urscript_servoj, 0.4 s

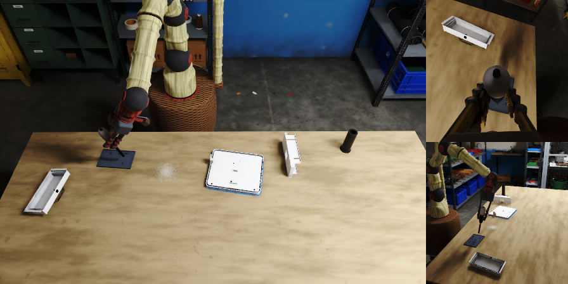R joints 9 -2 38 86 -36 65 84, 526 -227 945, -11 -52 -85, -95 -19 24, 29. Torso joints 52. Base. Camera 1373 171 1893, -66 0 -75, 0 100 0
servoj([0.1592, -0.0382, 0.6628, 1.4985, -0.6198, 1.1311, 1.4611])
rq_move(199)
set_torso([0.052])
set_base([0.000, 0.000, 0.0000])

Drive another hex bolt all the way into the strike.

servoj([0.1649, -0.1737, 0.7656, 1.6079, -0.7778, 1.0781, 1.9357])
rq_move(255)
